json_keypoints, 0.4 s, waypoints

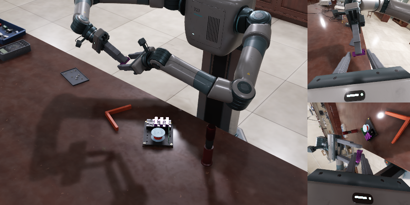R 545 -155 263, -15 88 -45, -28 -48 -83, 18. L 546 -142 263, -16 -87 -47, -95 0 32, 64. Base. Camera 1709 943 1217, -63 -50 -60, -63 77 2
{"right": {"points": [564.0, -260.7, 317.1, 550.8, -146.2, 278.5, 540.0, -164.6, 246.6]}, "left": {"points": [564.9, -37.6, 319.4, 506.0, -141.9, 276.6, 586.1, -141.9, 249.8]}, "base": [0.0, 0.0, 0.000]}

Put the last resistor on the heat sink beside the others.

{"right": {"points": [563.8, -260.5, 317.0, 549.3, -148.3, 274.4, 541.2, -162.2, 250.3]}, "left": {"points": [565.4, -37.9, 318.3, 516.8, -142.5, 272.9, 575.9, -142.7, 252.8]}, "base": [0.0, -0.1, 0.000]}
